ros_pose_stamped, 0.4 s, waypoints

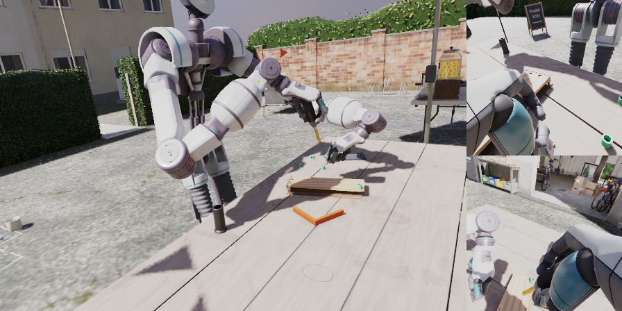R 555 14 1098, -2 37 -93, 98 18 6, 25, tips 23 36 153, 33 79 153, 8 82 153. L 550 253 833, -37 11 -92, 43 90 -6, 1, tips 24 -43 133, 27 -74 136, 9 -54 93. Base. Camera 1056 -1065 1352, -61 73 -31, 78 61 -11
right_pose: {position: {x: 0.5553, y: 0.0139, z: 1.0977}, orientation: {x: -0.622, y: -0.759, z: -0.142, w: 0.126}}
right_gripper: {position: 0.0245}
right_thumb: {thumb_x: 0.0234, thumb_y: 0.0357, thumb_z: 0.1527}
right_index: {index_x: 0.0335, index_y: 0.0790, index_z: 0.1534}
right_middle: {middle_x: 0.0085, middle_y: 0.0823, middle_z: 0.1531}
left_pose: {position: {x: 0.5496, y: 0.2525, z: 0.8330}, orientation: {x: -0.222, y: -0.954, z: -0.013, w: 0.199}}
left_gripper: {position: 0.0012}
left_thumb: {thumb_x: 0.0240, thumb_y: -0.0426, thumb_z: 0.1331}
left_index: {index_x: 0.0269, index_y: -0.0743, index_z: 0.1356}
left_middle: {middle_x: 0.0088, middle_y: -0.0542, middle_z: 0.0926}
base: {forward: 0.0000, left: 0.0000, turn_left: 0.000}

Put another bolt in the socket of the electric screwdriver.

right_pose: {position: {x: 0.5552, y: 0.0138, z: 1.0991}, orientation: {x: -0.622, y: -0.759, z: -0.142, w: 0.126}}
right_gripper: {position: 0.0100}
right_thumb: {thumb_x: 0.0245, thumb_y: 0.0618, thumb_z: 0.1438}
right_index: {index_x: 0.0323, index_y: 0.0690, index_z: 0.1502}
right_middle: {middle_x: 0.0083, middle_y: 0.0686, middle_z: 0.1482}
left_pose: {position: {x: 0.5476, y: 0.2460, z: 0.8277}, orientation: {x: -0.362, y: -0.920, z: -0.017, w: 0.149}}
left_gripper: {position: 0.0013}
left_thumb: {thumb_x: 0.0240, thumb_y: -0.0424, thumb_z: 0.1332}
left_index: {index_x: 0.0269, index_y: -0.0740, index_z: 0.1356}
left_middle: {middle_x: 0.0088, middle_y: -0.0543, middle_z: 0.0909}
base: {forward: -0.0001, left: 0.0004, turn_left: 0.000}
